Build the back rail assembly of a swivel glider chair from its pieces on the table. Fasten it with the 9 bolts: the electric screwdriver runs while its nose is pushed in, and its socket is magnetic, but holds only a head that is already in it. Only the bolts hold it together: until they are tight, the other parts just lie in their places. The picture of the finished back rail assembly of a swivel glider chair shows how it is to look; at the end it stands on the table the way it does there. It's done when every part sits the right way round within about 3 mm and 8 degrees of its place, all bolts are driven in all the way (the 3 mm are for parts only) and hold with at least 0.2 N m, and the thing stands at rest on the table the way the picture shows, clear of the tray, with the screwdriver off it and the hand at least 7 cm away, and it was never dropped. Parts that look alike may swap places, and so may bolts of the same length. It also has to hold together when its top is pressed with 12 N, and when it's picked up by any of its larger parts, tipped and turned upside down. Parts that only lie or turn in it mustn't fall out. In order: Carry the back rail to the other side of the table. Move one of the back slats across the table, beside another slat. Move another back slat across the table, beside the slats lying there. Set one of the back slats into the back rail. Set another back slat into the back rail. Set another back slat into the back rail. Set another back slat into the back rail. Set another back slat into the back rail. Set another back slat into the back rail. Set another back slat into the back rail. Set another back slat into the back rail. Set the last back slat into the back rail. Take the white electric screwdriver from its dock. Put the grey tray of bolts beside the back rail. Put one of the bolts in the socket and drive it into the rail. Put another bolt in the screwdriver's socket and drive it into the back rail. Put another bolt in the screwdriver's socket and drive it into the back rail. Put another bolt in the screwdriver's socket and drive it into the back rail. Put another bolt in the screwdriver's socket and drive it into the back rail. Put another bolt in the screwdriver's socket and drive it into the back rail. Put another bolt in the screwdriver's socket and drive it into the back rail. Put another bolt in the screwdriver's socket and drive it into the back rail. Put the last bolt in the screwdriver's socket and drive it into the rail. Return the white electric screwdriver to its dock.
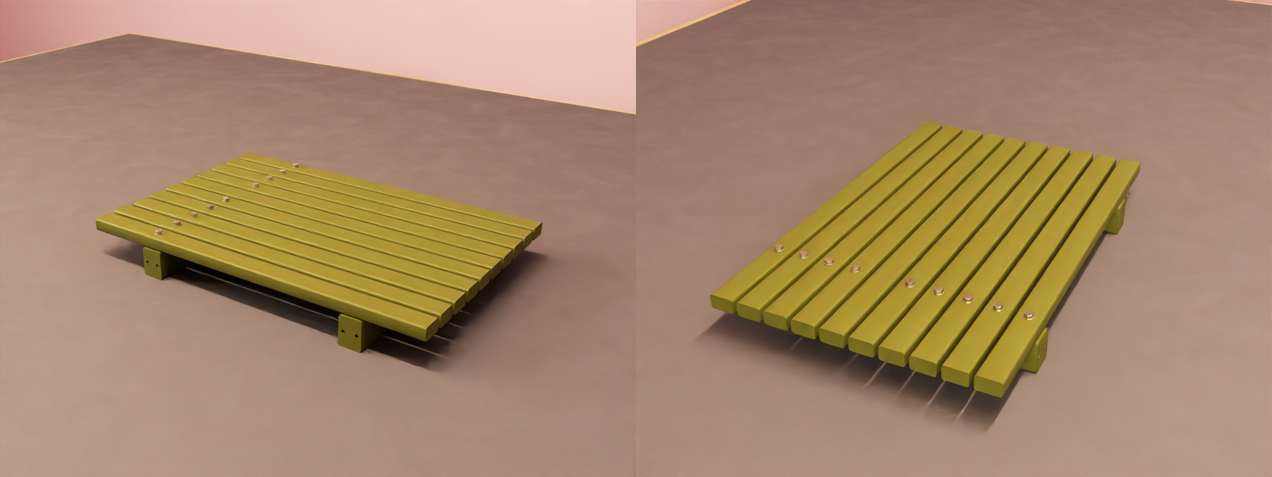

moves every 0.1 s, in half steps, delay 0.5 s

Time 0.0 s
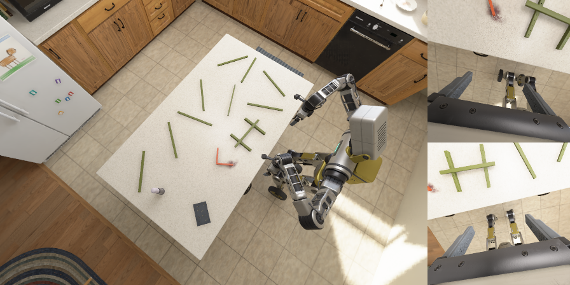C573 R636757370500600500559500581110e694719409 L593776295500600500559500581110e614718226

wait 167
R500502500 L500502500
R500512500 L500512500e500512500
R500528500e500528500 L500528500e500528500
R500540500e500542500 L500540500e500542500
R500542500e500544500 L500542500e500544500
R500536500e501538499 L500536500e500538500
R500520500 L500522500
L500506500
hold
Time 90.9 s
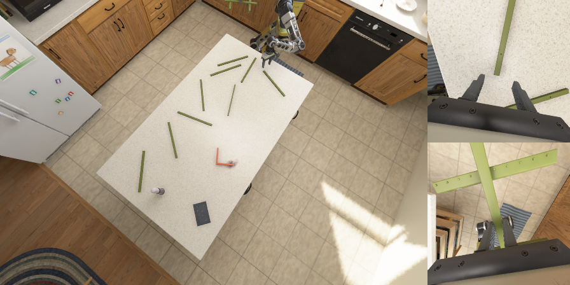C573 R573810698501600501509499600017e604741761 L625826528510598482415499447060e686796551

hold
hold
hold
hold
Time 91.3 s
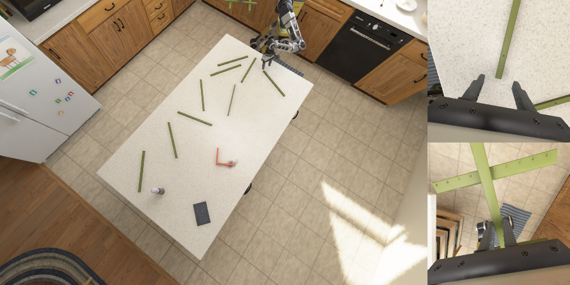C573 R573810698500600501509499600017e605741761 L626831528511598482416500446060e688797553

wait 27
L503510494500500500476
L507530485
L512544478
L512546480
L507540487
L504532496
L500522500500502500500
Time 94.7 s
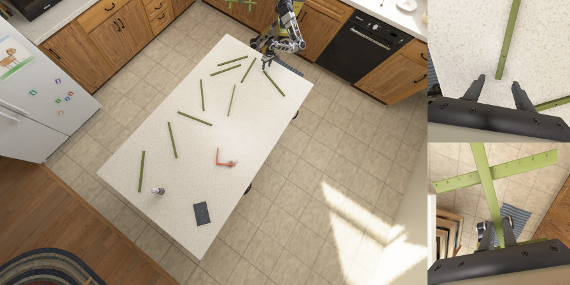C573 R573810698500600500509499600017e605741761 L627833527511598482416500446036e689797554

L500510500
hold
hold
L500500500501500501464
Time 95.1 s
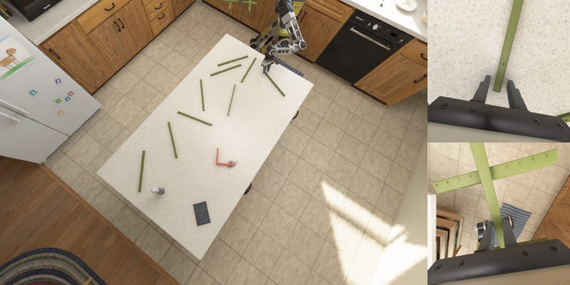C573 R573810698500600500509499600017e605741761 L629842524511598482416500446036e690798556

hold
hold
hold
hold
hold
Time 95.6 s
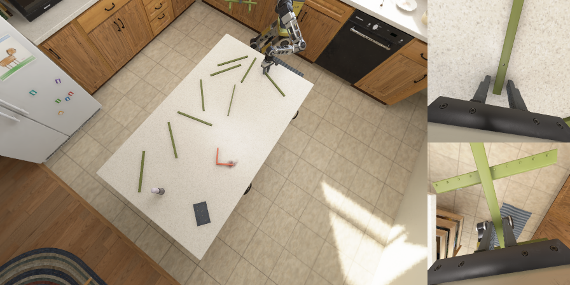C573 R573810698500600501509499600017e605741761 L629844524511598482415500447036e691799556

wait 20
L500494500
L500468500499498499500e497486489
L494444503499502499500
L476440512499514499500
L456450526499526499500
L436470540501542499500
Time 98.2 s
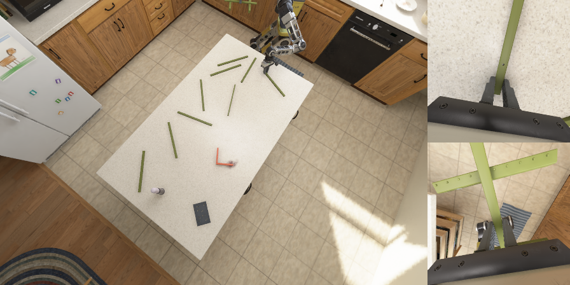C573 R573810698500600501509499600017e605741761 L629844524510598483415500447017e691799557

L421488551501552499500
L416494557500556500500e448474464
L414496558500558500500
L410498557501556501500
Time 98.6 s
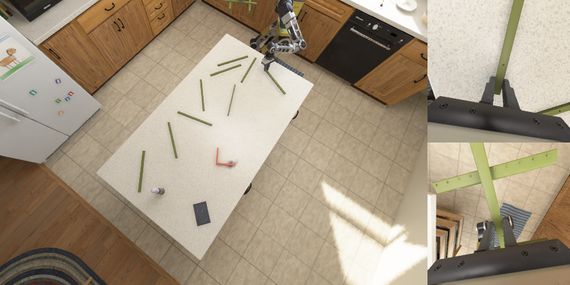C573 R573810698500600501509499600017e605741761 L626834525510598482413500450017e689796553

L409500555501556501500
L410500557501556501500e423450469
L411500558500556503500
L413500560500556503500
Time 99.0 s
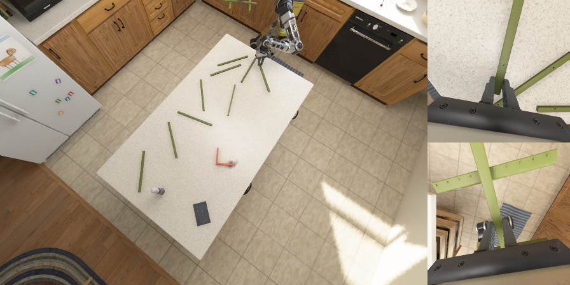C573 R573810698500600501509499600017e605741761 L608830537503598479400501490017e675790544

L411500558501556501500
L410498557501558501500
L409498555500558503500
L412504555501556501500e398410530
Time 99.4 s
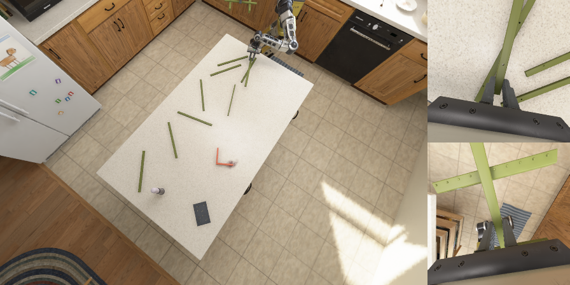C573 R573810698500600501509499600017e605741761 L588830549494598481406501533017e658780537

L419510551501552501500
L434524541501542501500e420448541
L453534529500528503500e436462540
L476540515500512503500
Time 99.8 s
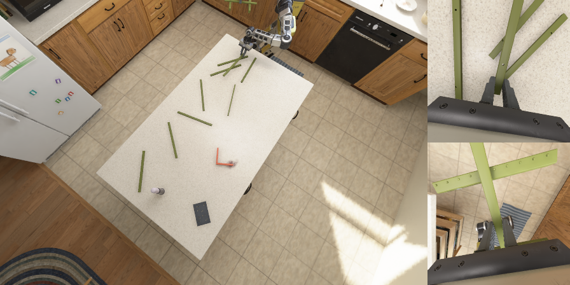C573 R573810698500600501509499600017e604741761 L569830562486598485428501570017e636759537

L493542507e471496519
L500538500
L501530499501500501519e483496511
L501516499
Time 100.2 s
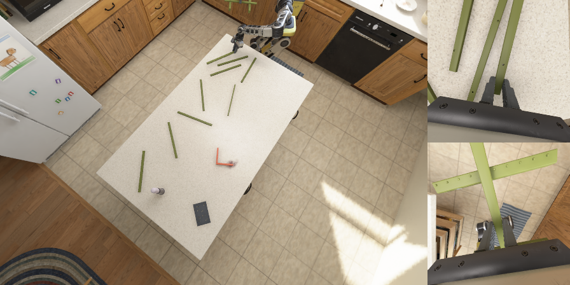C573 R573810698500600501509499600017e604741761 L554833571483598491455501589017e621749544

hold
hold
hold
hold
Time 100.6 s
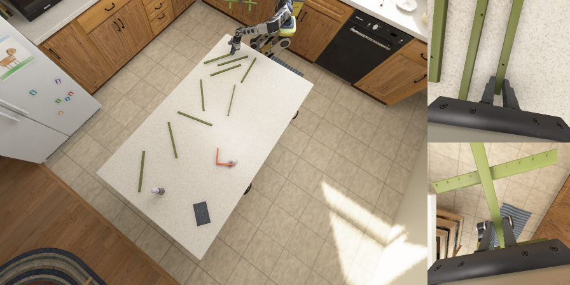C573 R573810698501600500509499600017e605741761 L552843573482598492460500591022e612746549

hold
hold
hold
hold
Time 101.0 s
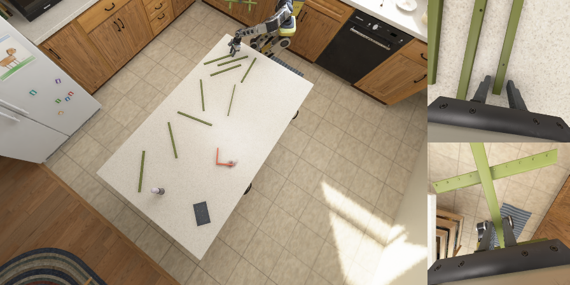C573 R573810698501600501509499600017e604741761 L552844573481598492460500591036e612746549

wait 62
L500486500
L500462500
L501446499
L501446496
L501456496
L501468499499502499500
L500480500
hold
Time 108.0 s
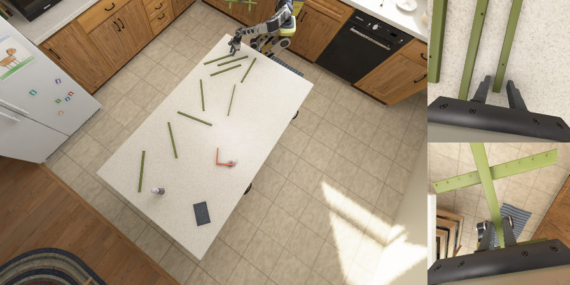C573 R573810698501600501509499600017e604741761 L552840573481598492460499591036e614745548

L500498500
hold
hold
B500500499
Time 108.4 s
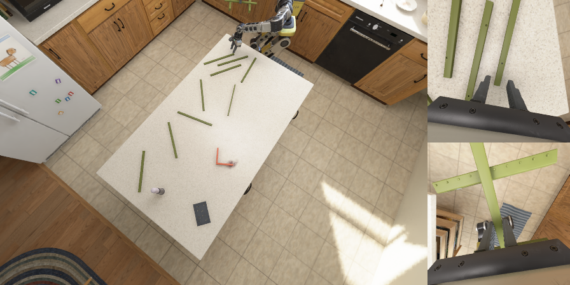C573 R573810698500600501509499600017e604741761 L552829572482598492460500592036e619742546

R501498504 L496500504 B500500492
R505498514500504500500 L486500517500504500500 B500500479
R511498528500508500500 L475498535500508500500 B500500464
R516500537499512499500 L471500548500510500500 B500500451
R519500537499512499500 L471500550500510500500 B500500442
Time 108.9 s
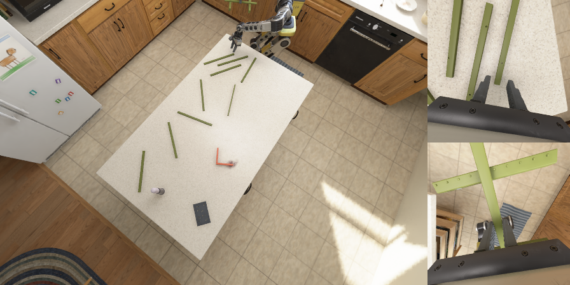C573 R573810698500600501509499600017e604741761 L552829572482598492460500592036e619742546

R518498530501510499500 L477500548500510500500 B500500434
R517498523501508499500 L484498538501508501500 B500500429
R514498517 L490498530501506501500 B500500427
R510498510500504500500 L495500518 B500500428
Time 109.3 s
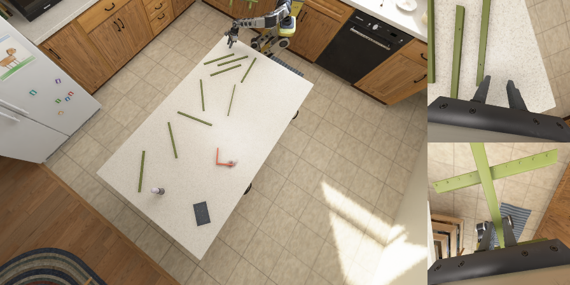C573 R578810710500600500521500598017e613741768 L542829587481598494471500596036e608741553

L499500504500502500500 B500500432
R496498496500498500500 L502500490500500500500 B500500439
R487498490500494500500 L503500477500496500500 B500500449
R480498483500494497500 L503500466501494501500 B500500460
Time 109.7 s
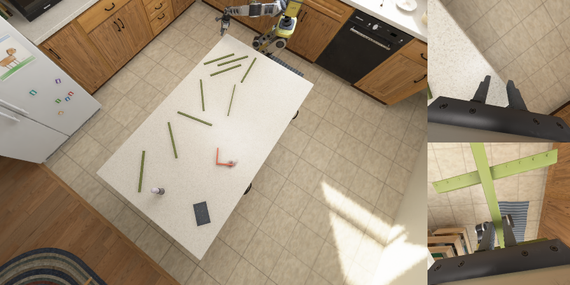C573 R594810733501600500547499588017e640742782 L526829625480598500498500600036e581739576

R475498480500492497500 L502500453501492501500 B500500473
R469498477500490500500 L502500445500490500500 B500500487
R468498475500488500500 L502500442500488500500 B504500497
R471498478500490500500e468492487 L504500449500490500500 B513500500
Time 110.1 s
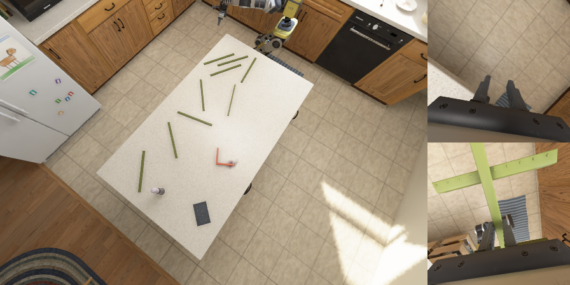C573 R609810747500600500564500577017e667742786 L521829655481598504519500598036e564739597

R479498487500494500500 L500502466500494500500 B524500500
R490500496 L499502484499496499500 B536500500
R496500499 L499502493 B546500501
B553500501
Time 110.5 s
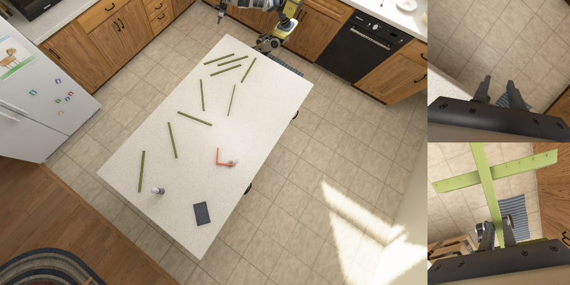C573 R608810747501600500563499578017e668742783 L521829654480598504518500598036e562740596

B559500500
B563500500
B564500501
B564500501
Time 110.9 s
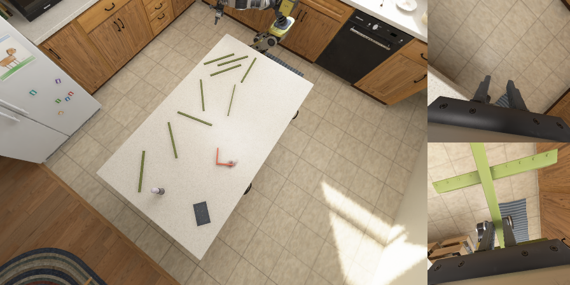C573 R596810752501600501561499579017e658741787 L512829656480598503514500599036e557742597

B561500500
B557500500
B550500500
B541500501
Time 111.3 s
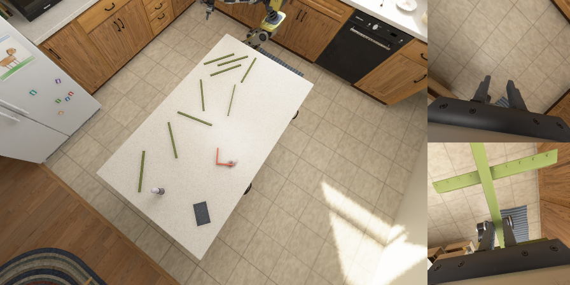C573 R572810770501600500561499580017e631741807 L488829673480598503514500599036e531742616

B531500501
R501496499500498500500 B521500500
B510500500
R501498499 L503498497 B503500502
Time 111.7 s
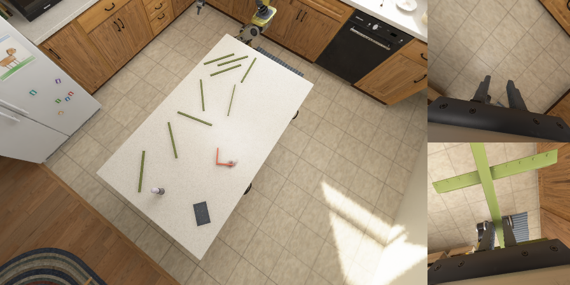C573 R553810783501600500561499580017e615741819 L469829687480598503514500599036e515742628

R500498494 L503498492501498501500e504510487 B504500508
R492498491500498500500 L502500484500496500500 B509500515
R483500488499494499500 L502502476500496500500 B514500522
R485498487499494499500 L505502470500494500500 B519501528
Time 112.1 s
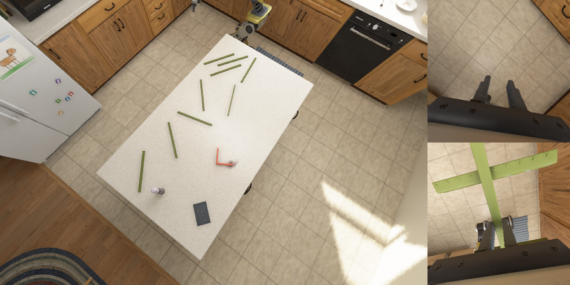C573 R543810791501600500560499580017e603741827 L459829694480598503514500599036e503741637

R486498486500494500500 L506500472500494500500 B523501534
R485498487500494500500 L506502472499494499500 B527501540
R487500487500494500500 L507500473500494500500 B530501546
R489498486500496500500 L509500475500494500500 B534501551
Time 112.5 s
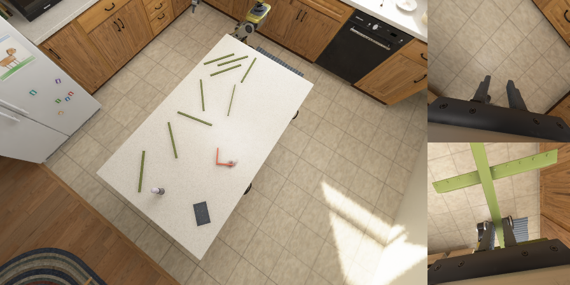C573 R537810789501600500556499583017e598741828 L459829689480598502509500600036e504743634

R489498486500496500500 L509502477500496500500 B537502556
R490498487500494500500 L509502477499496499500 B540502561
R490498487 L509500477500496500500e524536479 B543503566
R493498487500496500500e490496487 L512500480500496500500 B545503570
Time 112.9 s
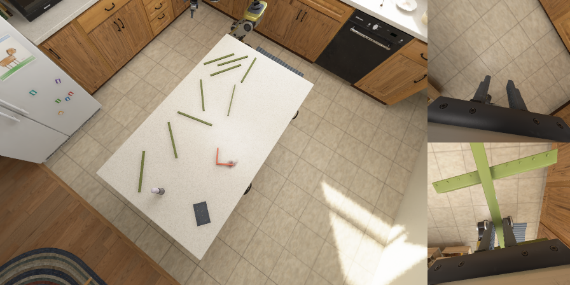C573 R515810782501600500540499592017e566742830 L455829669480598498491500600036e510747620

R493498487 L512502483500496500500e523542486 B547503573
R496498490500496500500 L512500486499496499500 B550503576
R497500491 L511500489499496499500 B552504579
R496498490500498500500 L507500490e516528496 B553504581
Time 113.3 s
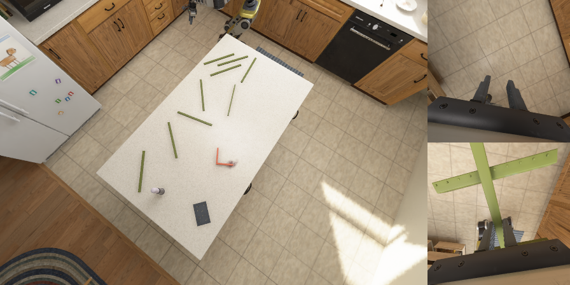C573 R486810769500600500519500598017e528742827 L453829646481598494470500595036e519754609

R500498492501498499500 L509502492500498500500e513520499 B553504582
R500498494 L509500494e510510499 B554504583
R501500496500498500500 L507500496500498500500 B554504584
B554505584
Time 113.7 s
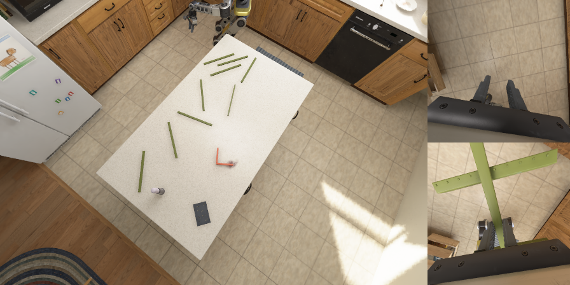C573 R460810751500600500497500600017e495742818 L455829624483598490449500586036e528760602

R501498499 L501500499 B554505583
R500496500 L500500500 B553504581
R500498503 L497500503 B552503580
R500498506500502500500 L494500503 B551503578
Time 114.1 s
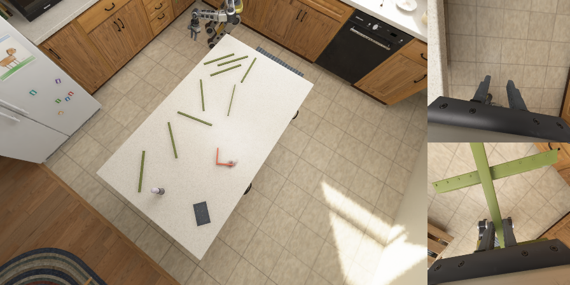C573 R434810723500600501470499596017e450741796 L463829599486598486428500569036e541765597

R499498504 L493500501499502499500e490484496 B549503575
R497498506501502499500 L492500500 B547503572
R498496507 L489500500500502500500e489486494 B544503569
R497496508500504500500e498494510 L486498500500504500500 B542503564
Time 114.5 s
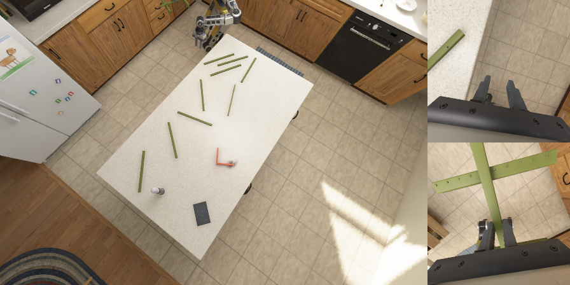C573 R416810690500600501447499585017e413741764 L476829577490598483413500549036e551767596

R497498511500504500500 L484500501500504500500e485480490 B539502559
R493498510500504500500 L482498498500504500500 B536502555
R493502513500504500500 L483504500500504500500 B532502550
R493496513500504500500 L477496497499504501500 B528501544
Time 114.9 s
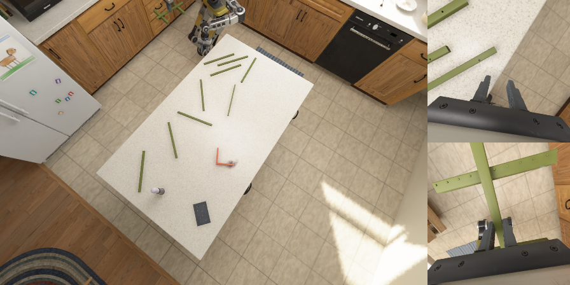C573 R406810659500600501430499571017e387742730 L489829561495598480404500528036e558763595

R490498515500504500500 L476498498500504500500 B525501538
R487498515500506500500 L475498497500506500500 B521500532
R488498514501506499500 L473500495500506500500e469466483 B517500526
R490498515501506499500 L473500495500506500500 B512500519
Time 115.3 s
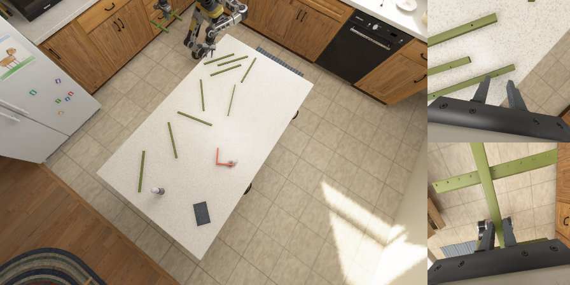C573 R403810632500600501419499559017e369742694 L500829549498598480401500513036e563756594

R487498515500506500500 L473500495500506500500 B508500513
R487498515500506500500 L470500495500506500500e469476483 B504500506
R488498517500506500500 L470498495500506500500 B504500501
R488498514 L476498495 B510500499
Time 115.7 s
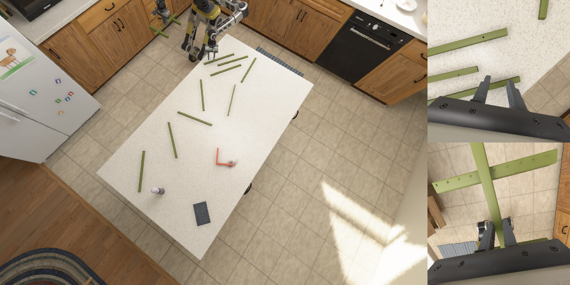C573 R401810620500600500416500554017e363742681 L504829544499598480400500507036e562752592

R493500507503502500500 L486500497500502500500 B519500500
R496500501503502500500 L492502497 B528500501
B537500501
R499498501 Le496492499 B544500500
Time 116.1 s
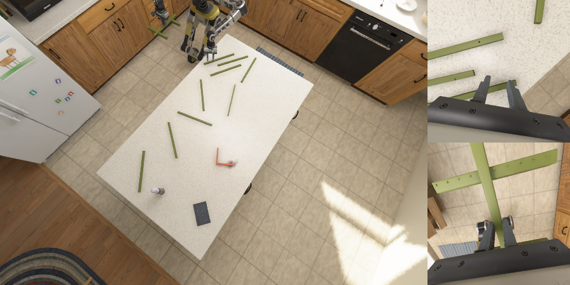C573 R398810619500600500417500556017e358742677 L499829541499598480400500509036e555744587

L499500499 B551500500
L499500499 B556500500
B561500500
B565500500
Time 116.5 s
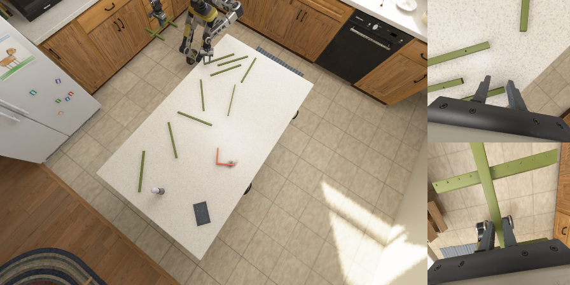C573 R392810613500600501418499557017e354742672 L492829533498598480400500509036e549743580

B567500500
B568500500
B569500501
B568500501
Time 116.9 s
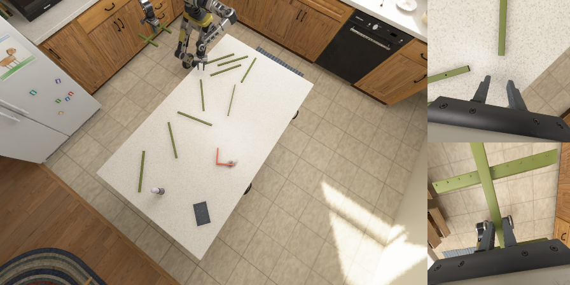C573 R379810594500600501418499557017e341741655 L479829514498598480400500509036e536742562

B566500500
B562500500
B558500500
B552500500
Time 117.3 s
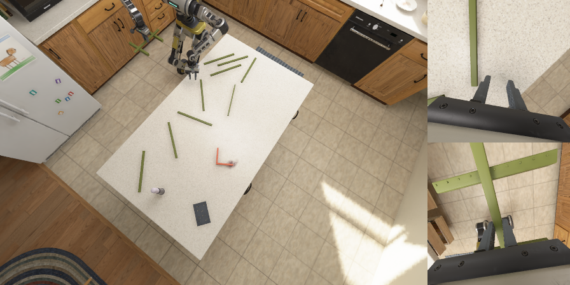C573 R360810566500600501418499557017e320741624 L460829486498598480400500509036e515742532

B546500500
B538500500
B531500500
B522500500
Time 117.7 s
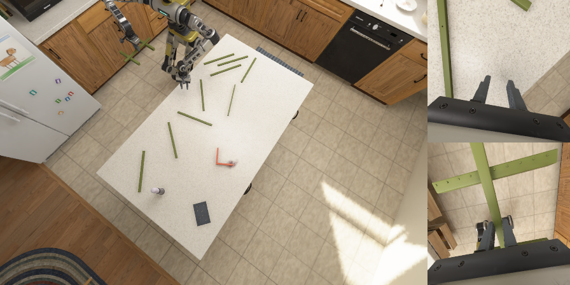C573 R344810543500600501418499557017e305741601 L444829463499598480400500509036e499742509

B513500500
B505500501
R504498499 L507498502 B501500507
R509498492500496500500 L517500503500498500500 B499500516
